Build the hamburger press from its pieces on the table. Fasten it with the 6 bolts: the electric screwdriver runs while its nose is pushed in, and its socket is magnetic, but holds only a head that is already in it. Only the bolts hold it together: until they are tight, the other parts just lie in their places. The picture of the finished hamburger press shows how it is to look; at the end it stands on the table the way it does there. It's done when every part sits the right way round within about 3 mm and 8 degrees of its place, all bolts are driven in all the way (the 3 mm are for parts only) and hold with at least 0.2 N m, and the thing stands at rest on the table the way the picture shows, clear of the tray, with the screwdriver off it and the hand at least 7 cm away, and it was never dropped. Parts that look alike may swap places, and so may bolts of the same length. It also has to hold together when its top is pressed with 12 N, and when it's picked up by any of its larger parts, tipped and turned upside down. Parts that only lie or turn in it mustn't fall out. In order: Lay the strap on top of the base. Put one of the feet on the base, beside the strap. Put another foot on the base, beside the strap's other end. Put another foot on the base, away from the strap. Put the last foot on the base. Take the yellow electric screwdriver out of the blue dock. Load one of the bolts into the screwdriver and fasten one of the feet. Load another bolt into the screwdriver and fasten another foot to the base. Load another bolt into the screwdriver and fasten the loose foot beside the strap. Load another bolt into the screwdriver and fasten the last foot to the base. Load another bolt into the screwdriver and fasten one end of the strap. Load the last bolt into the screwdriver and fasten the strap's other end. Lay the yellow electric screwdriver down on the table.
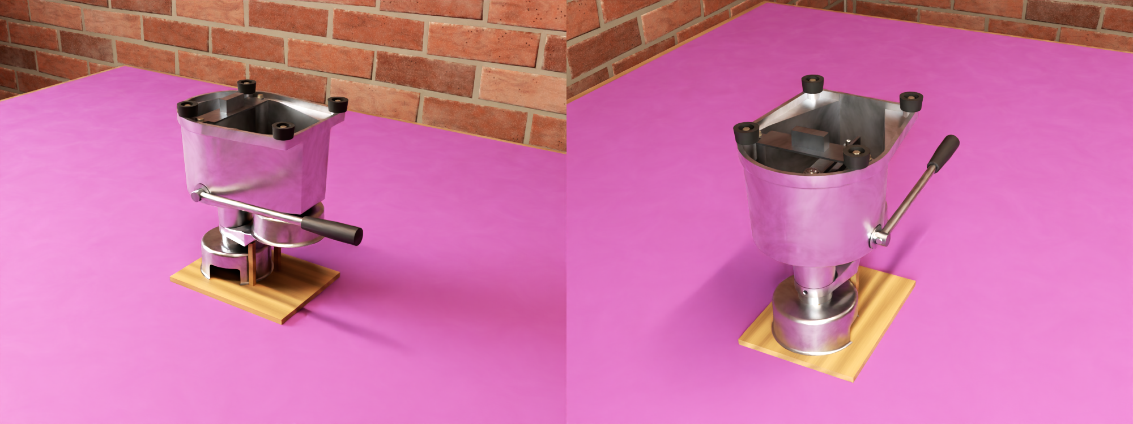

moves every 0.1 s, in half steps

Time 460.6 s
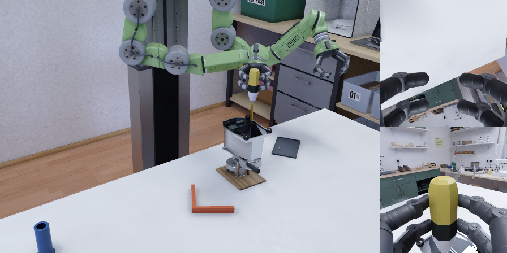C527 R553625581482506402402501518026t519479646i518521645m482521646r482479645e487627643 L643640640525572435596473507034t518525631i518475630m482475631r482525631e570644692

hold
R496506502
hold
R494506501
hold
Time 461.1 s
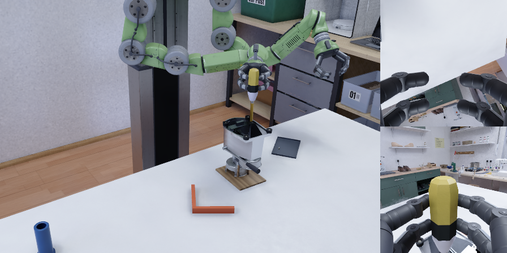C527 R552625581482506402402501518026t519479646i518521645m482521646r482479645e487627644 L643640640525572435596473507034t518525631i518475630m482475631r482525631e570644692

R495506498
Ri501455473m501455472
R497506497i501455473m501455472r501545471
Ri501455473m501455472r501545471
Ri501455473m501455472r501545471
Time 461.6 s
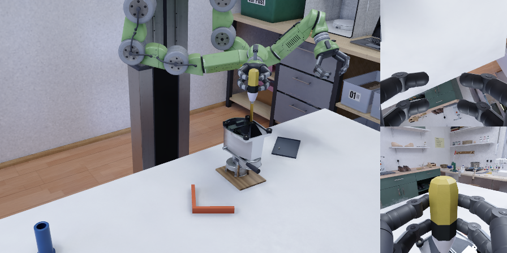C527 R552626581482506402402502518026t519479646i518521645m482521646r482479645e486627643 L643640640525572435596473507034t518525631i518475630m482475631r482525631e570644692

Rm501455472r501545471
R498504501m501455472r501545471
Rm501455472r501545471
Rm501455472r501545471
Rm501455472r501545471
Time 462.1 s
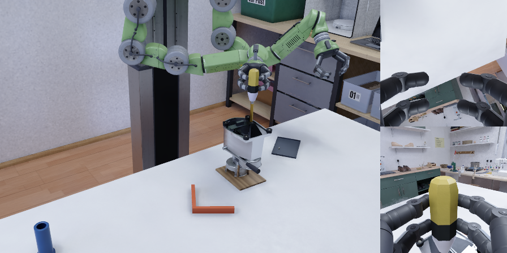C527 R552626581482506402402502518026t519479646i518521645m482521646r482479645e487627643 L643640640525572435596473507034t518525631i518475630m482475631r482525631e570644692

Rm501455472r501545471
Rm501455472r501545471
Rm501455472r501545471
Rm501455472r501545471
Rm501455472r501545471
Rm501455472r501545471
Rm501455472r501545471
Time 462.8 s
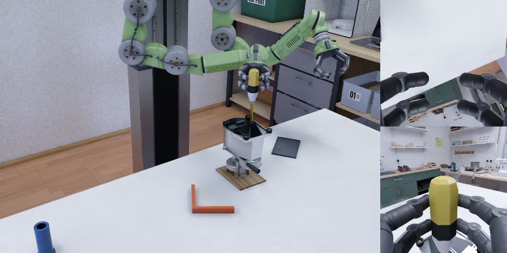C527 R552626581482506402402502518026t519479646i518521645m482521646r482479645e487627643 L643640640525572435596473507034t518525631i518475630m482475631r482525631e570644692

R498506501m501455472r501545471
R498508501m501455472r501545471
Rm501455472r501545471
Rm501455472r501545471
Rm501455472r501545471
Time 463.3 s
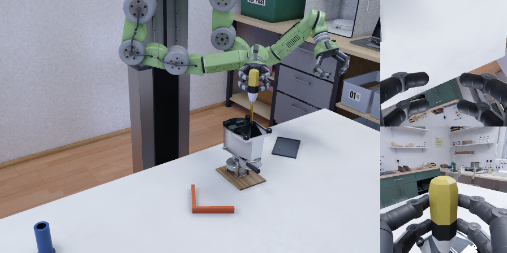C527 R552626581482506402402502518026t519479646i518521645m482521646r482479645e487627643 L643640640525572435596473507034t518525631i518475630m482475631r482525631e570644692

Ri501455472m501455472r501545471
R496506500i501455472m501455472r501545471
Ri501455472m501455472r501545471
Ri501455473m501455473r501545471
Ri501455473m501455473r501545471
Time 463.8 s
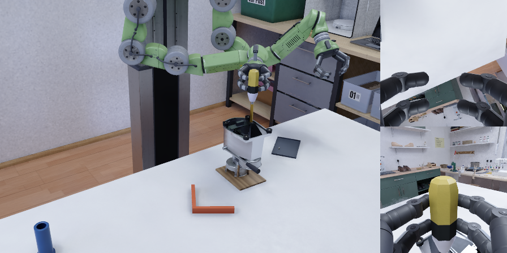C527 R552626581482506402402502518026t519479646i518521645m482521646r482479645e487627643 L643640640525572435596473507034t518525631i518475630m482475631r482525631e570644692

Ri501455472m501455472r501545471
Ri501455472m501455472r501545471
Ri501455472m501455472r501545471
Ri501455473m501455473r501545471
Ri501455473m501455473r501545471
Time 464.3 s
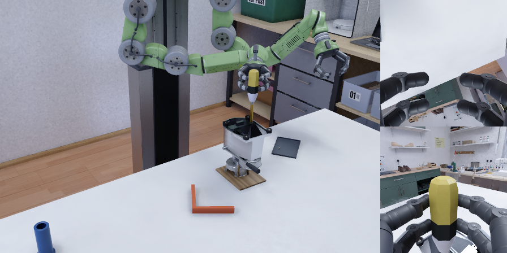C527 R552626581482506402402502518026t519480645i518522646m482522646r482479645e487627643 L643640640525572435596473507034t518525631i518475630m482475631r482525631e570644692

Ri501455472m501455472r501545471
R496504500501500502500t499530484i501452469m501452469r501543474
Ri501451468m501451468r501542474
Ri501452468m501451468r501542474
Ri501452469m501452469r501543473
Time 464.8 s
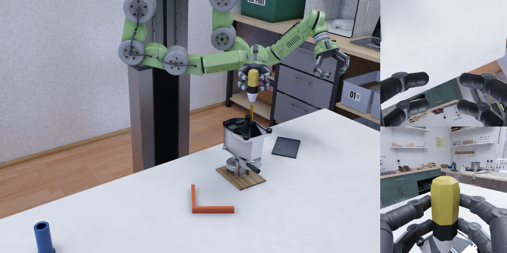C527 R552626581483506402402502517026t518481645i518522646m482522647r482480644e486627643 L643640640525572435596473507034t518525631i518475630m482475631r482525631e570644692

Ri501452469m501452469r501543473
Ri501453470m501452470r501543474
Ri501453470m501452469r501543474
Rt500530485i501453469m501452469r501543474
Ri501452469m501452469r501543474
Ri501452469m501452469r501543474
R497500499i501453469m501452469r501543473
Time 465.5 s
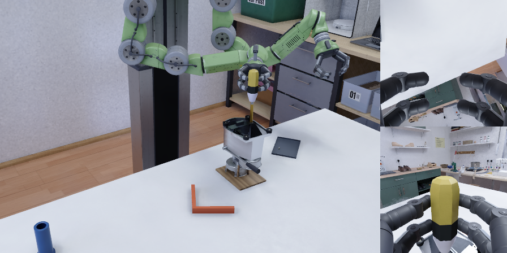C527 R552626581483506402402502517026t518480645i518522646m482522646r482480645e486627643 L643640640525572435596473507034t518525631i518475630m482475631r482525631e570644692

R497496499i501453469m501453469r501543473
R496494500i501453469m501452469
R496492500t500531484i501453470m501453470r501543474
R496488502i501453470m501453470r501543474
R496484502i501453470m501453470r501543474
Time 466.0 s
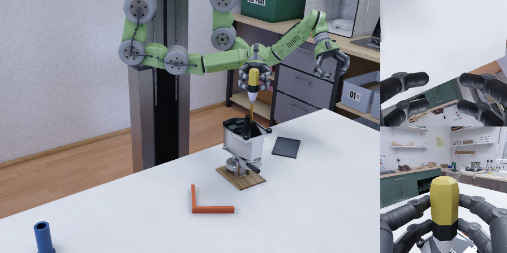C527 R553624581483506402402501517026t518480645i518522646m482522646r482480645e486627643 L643640639525572435596473507034t518525631i518475630m482475631r482525631e570644692

R495484503i501453470m501453470r501543474
R496486502m501452469r501543474
R496488502i501453469m501452469r501543474
R498488501i501453469m501452469r501543474
R498488501i501453469r501543474
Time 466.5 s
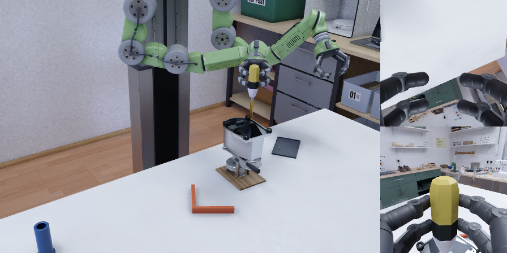C527 R553622581483506402402501517026t518480645i518522646m482522646r482480645e487626643 L643640639525572435596473507034t518525631i518475630m482475631r482525631e570644692

R496486502r501543474
R496486502i501453470m501453469r501543474
R496486500r501543474
R496486500r501543474
R496488502r501543474
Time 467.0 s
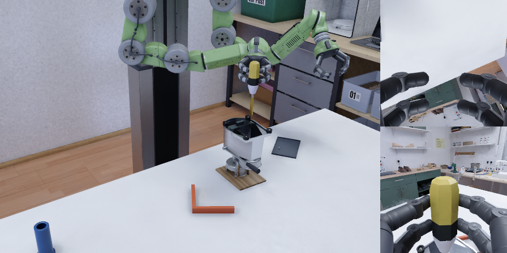C527 R552618581483506402402501517026t518480645i518522646m482522646r482480645e487625643 L643640639525572435596473507034t518525631i518475630m482475631r482525631e570644693

R496488502r501543474
R498486501
R498486501
R496488502
R496492502i501453469
